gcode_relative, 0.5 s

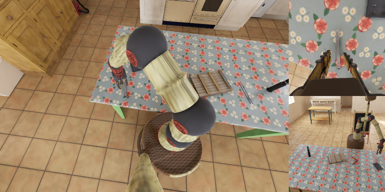R 522 197 828, 1 0 -100, 4 -100 0, 45. Base. Camera 33 175 1636, 38 -13 -91, -31 -95 0

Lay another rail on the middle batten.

G91 G1 X2.1 Y-4.8 Z-24.6 A-0.1 B0.2 C0.0 S26.6
